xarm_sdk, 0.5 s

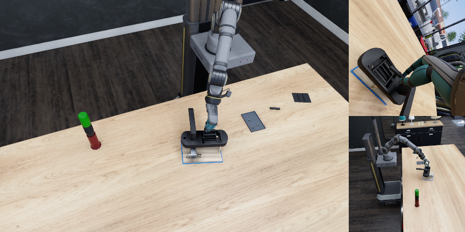R 573 -313 897, -8 -27 -96, 96 -29 0, 0, tips 13 31 105, 13 50 106, 6 37 56. Base. Camera 1122 -670 1789, -58 22 -79, 35 94 0
arm.set_servo_cartesian([572.9, -312.8, 896.8, 180.0, 16.2, 73.3])
arm.set_gripper_position(0)
arm.move_thumb(12.9, 30.9, 105.1)
arm.move_index(13.0, 50.1, 106.1)
arm.move_middle(5.7, 36.6, 56.0)
base.move(0.0, 0.0, 0.0)

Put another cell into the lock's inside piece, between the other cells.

arm.set_servo_cartesian([577.5, -311.2, 865.4, 179.8, 16.6, 72.7])
arm.move_thumb(12.8, 38.4, 103.0)
arm.move_index(13.9, 42.9, 103.8)
arm.move_middle(5.7, 36.6, 56.3)
base.move(0.0, 0.2, 0.0)
